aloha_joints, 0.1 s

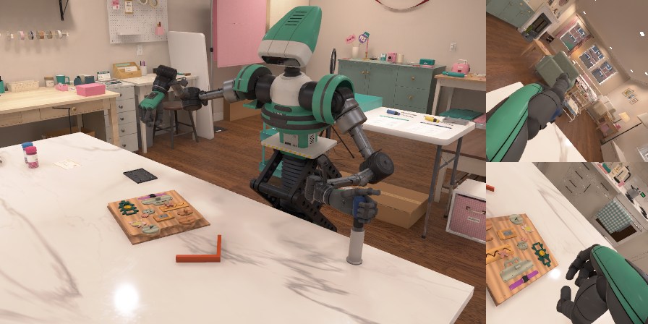R joints 61 60 -30 109 65 -86 22, 540 -285 277, 0 0 -100, 98 19 0, 3, tips 17 34 106, 18 60 108, 6 43 74, -10 40 66, -21 39 60. L joints 8 43 -6 103 133 91 -5, 483 571 192, 76 65 -1, 65 -76 -1, 0, tips 54 -100 78, 22 -56 86, 5 -55 87, -12 -54 86, -30 -59 83. Torso joints 230. Base. Camera 1493 1050 713, -70 -63 -34, -68 74 2
[0.138, 0.758, -0.111, 1.790, 2.326, 1.588, -0.091, 0.00, 0.054, -0.100, 0.078, 0.022, -0.056, 0.086, 0.005, -0.055, 0.087, -0.012, -0.054, 0.086, -0.030, -0.059, 0.083, 1.064, 1.053, -0.530, 1.895, 1.135, -1.493, 0.384, 0.03, 0.017, 0.034, 0.106, 0.018, 0.060, 0.108, 0.006, 0.043, 0.074, -0.010, 0.040, 0.066, -0.021, 0.039, 0.060, 0.230, 0.000, 0.000, 0.000]

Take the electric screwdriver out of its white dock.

[0.152, 0.750, -0.116, 1.782, 2.322, 1.591, -0.087, 0.00, 0.055, -0.099, 0.078, 0.022, -0.054, 0.083, 0.005, -0.053, 0.083, -0.012, -0.053, 0.084, -0.030, -0.058, 0.083, 1.065, 1.051, -0.532, 1.891, 1.135, -1.493, 0.381, 0.03, 0.017, 0.034, 0.107, 0.018, 0.060, 0.108, 0.006, 0.043, 0.074, -0.010, 0.040, 0.065, -0.021, 0.039, 0.060, 0.230, 0.000, 0.000, 0.000]
